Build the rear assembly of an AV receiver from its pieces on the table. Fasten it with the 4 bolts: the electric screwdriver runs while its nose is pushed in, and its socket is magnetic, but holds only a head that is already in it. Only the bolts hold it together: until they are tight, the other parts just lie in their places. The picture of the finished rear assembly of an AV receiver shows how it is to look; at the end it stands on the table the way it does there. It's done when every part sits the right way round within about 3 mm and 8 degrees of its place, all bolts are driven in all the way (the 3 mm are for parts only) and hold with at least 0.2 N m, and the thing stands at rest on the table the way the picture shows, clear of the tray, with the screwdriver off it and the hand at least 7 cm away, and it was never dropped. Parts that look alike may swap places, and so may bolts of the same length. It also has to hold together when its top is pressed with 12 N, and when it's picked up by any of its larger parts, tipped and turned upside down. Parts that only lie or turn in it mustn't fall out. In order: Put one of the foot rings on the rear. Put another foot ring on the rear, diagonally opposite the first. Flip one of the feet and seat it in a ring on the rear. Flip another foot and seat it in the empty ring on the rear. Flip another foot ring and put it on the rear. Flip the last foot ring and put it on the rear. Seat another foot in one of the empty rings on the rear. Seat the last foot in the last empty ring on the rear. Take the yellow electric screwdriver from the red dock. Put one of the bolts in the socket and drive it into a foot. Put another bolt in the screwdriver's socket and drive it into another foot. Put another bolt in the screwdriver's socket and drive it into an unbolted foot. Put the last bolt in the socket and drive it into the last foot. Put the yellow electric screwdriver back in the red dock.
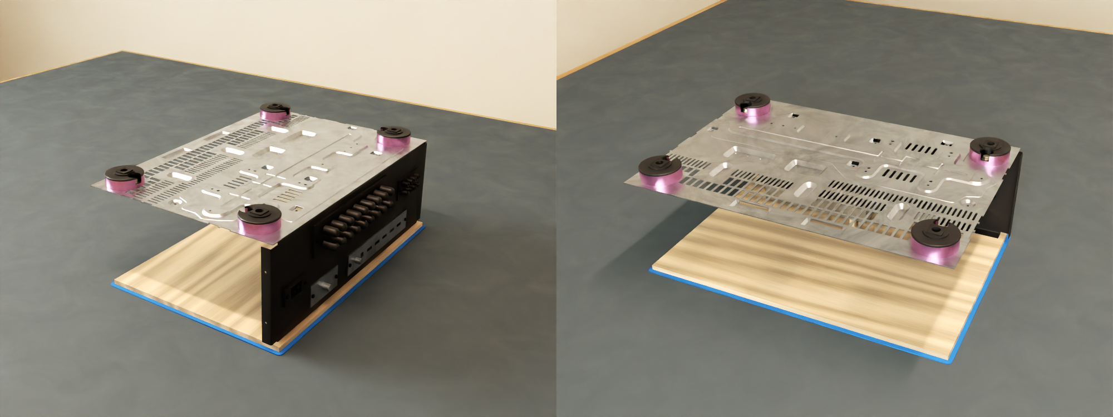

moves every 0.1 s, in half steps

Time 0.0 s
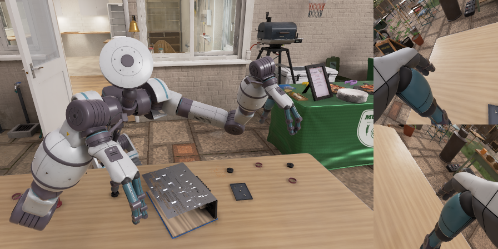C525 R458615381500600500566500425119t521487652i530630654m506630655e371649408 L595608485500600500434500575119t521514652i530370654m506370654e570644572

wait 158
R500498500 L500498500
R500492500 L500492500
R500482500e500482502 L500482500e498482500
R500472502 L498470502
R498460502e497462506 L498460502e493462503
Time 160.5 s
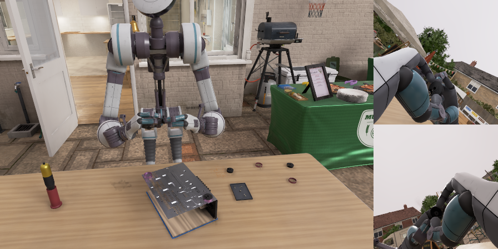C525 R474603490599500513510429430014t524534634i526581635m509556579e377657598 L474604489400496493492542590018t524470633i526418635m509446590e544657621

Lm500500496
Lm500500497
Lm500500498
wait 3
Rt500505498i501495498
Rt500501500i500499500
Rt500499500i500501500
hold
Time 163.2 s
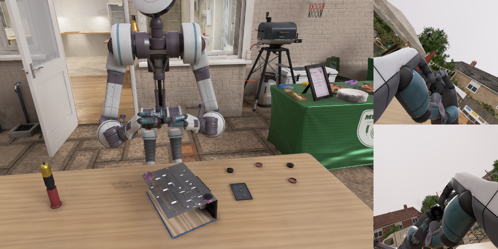C525 R474603489599500513510429430028t524524633i525592635m509555593e377657598 L474604489400496493492542590014t524467633i526419635m509446586e544657621

R494500499 L508500499
R484502497500500502500 L512500500
R476502498499500504500 L514502500500498498500
R462504495498502510500 L511502498501496494500
R450506495499504516500 L507502497502496490500
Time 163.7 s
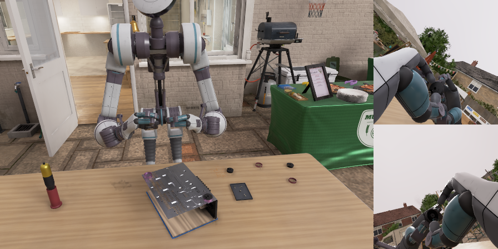C525 R470604489599502513511429430028t524524633i525592635m509555593e373656598 L476604489400497492492542590014t524467633i526419635m509446586e546656622

R434512492498506524500 L497502495500496488500
R426518493497508530500 L489504492500494486500
R422520492496508536500e379446495 L483504491503492484500
R420522492497508538500 L483504493503492484500
R420520492497508540500 L485508495503492484500
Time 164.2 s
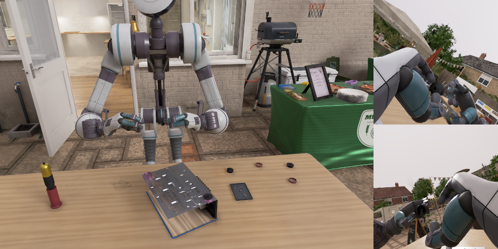C525 R451609487595530506526433431028t524524633i525592635m509555593e347645597 L474605487401510487492542590014t524467633i526419635m509446586e554654620

R421522490499508538500 L485510495503492484500
R422520490499508538500 L487510496501492484500
R424522491499508538500 L489510496501492484500e522490492
R422520492499508540500 L489512496503492484500
R422520490501508539500 L489512496503492484500
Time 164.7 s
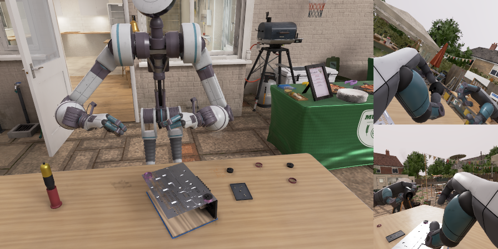C525 R431616484580560500542443429028t524524633i525592635m509555593e321626597 L471609486405523481492542591014t524467633i526419635m509446586e559651618

R424524493501508539500 L490514496503492484500
R424526491501510539500 L491516494505492483500
R424524491501510541500 L490516496505494483500
R426524491503508539500e436400493 L492514497505494485500
R426522491503508539500 L492516497505492485500
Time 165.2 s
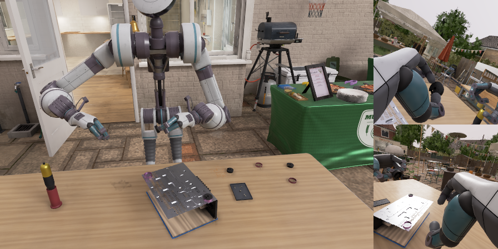C525 R411624482556583496552461424028t524524633i525592635m509555593e304603597 L469613485410536476492540591014t524467633i526419635m509446586e554653617

R424522491503508539500 L492516497505492485500
R424524493505508540500 L492518497505492483500
R424526491505508540500 L492516497505492483500
R426526491505508540500 L492516499505492485500
R427526489507510540500 L492518499505492485500
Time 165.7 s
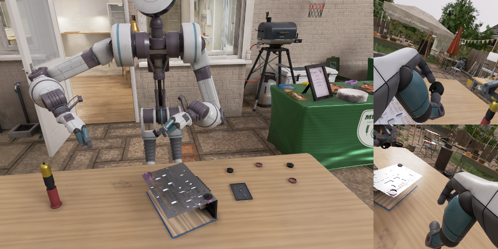C525 R391631480526597496556482419028t524524633i525592635m509555593e295583594 L467618484417549472491537592014t524467633i526419635m509446586e546656617

R433522490506508538500 L492518499505492485500
R439520489506506534500 L494516499505492485500
R454518494506504525500 L494518499507494483500
R468510494503504517500 L492518497507494483500t500499499
R484506497 L492518497507492485500
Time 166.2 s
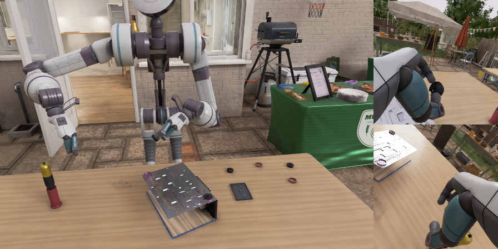C525 R377635478503600501554499416028t524524633i525592635m509555593e292575590 L466622483426560470490534593014t524467633i526419635m509446586e540658616

R492502497499502504500 L492518499507492485500
R498500500 L492518499507492485500
L494518497507492483500
L492518497507492483500e484502485
L492518497507492485500e497500481
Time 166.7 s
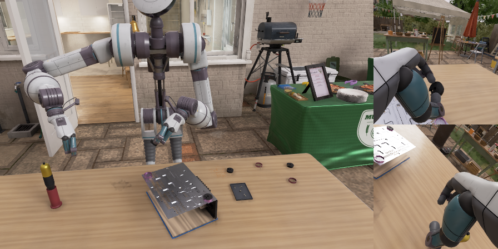C525 R375636478500600500553500415028t524524633i525592635m509555593e292575590 L465628483436570469487530594014t524467633i526419635m509446586e533659614

L494518499507492485500e505498481
L494520499509492485500e506496479
L494516499509492485500e506494475
L494518499509492485500e509494473
L494522499509494483500e509496473
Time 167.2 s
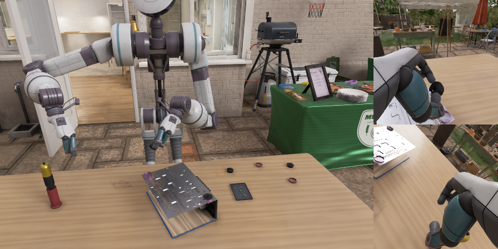C525 R375635478500600500553500415028t524524633i525592635m509555593e292575590 L463632482448580470484526595014t524467633i526419635m509446586e535658609

L494520497509492485500e508496469
L494518497509492485500
L494522499511492486500
L492518497511494486500e486496473
L492520497511492486500e498492467
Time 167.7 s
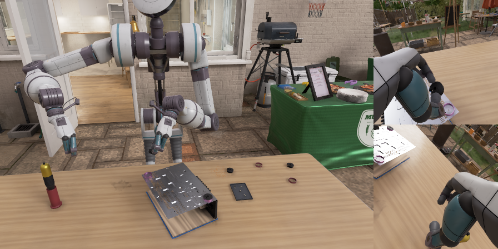C525 R375636478500600500553500415028t524524633i525592635m509555593e292575590 L462639482461588474480520596014t524467633i526419635m509446586e533658603

L494520497509492485500e506492465
L496522497511492486500e505492462
L496520497511492486500e505490460
L495516495511492486500e503488458
L494522497511492486500e503488460
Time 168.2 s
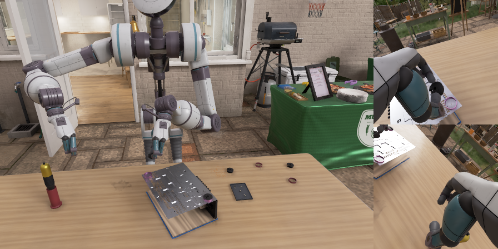C525 R375636478500600500553500415028t524524633i525592635m509555593e292575590 L462644481474594479475514596014t524467633i526419635m509446586e535655594

L494522497513492486500e501488458
L496520497513492486500e501488458
L496520497513494486500e501486458
L494522497513494486500e501486460
L496522497512492488500e499486459
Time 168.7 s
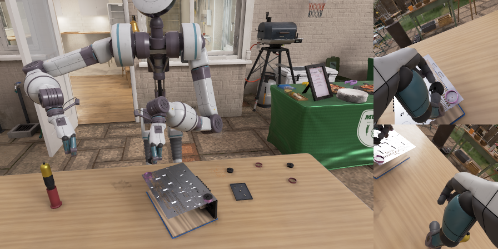C525 R375636478500600500553500415028t524524633i525592635m509555593e292575590 L461650481487598488471508595014t524467633i526419635m509446586e535652584

L496522497512492488500
L496522497513492486500
L494516497510492488500
L494518499510494490500
L496514499508496491500
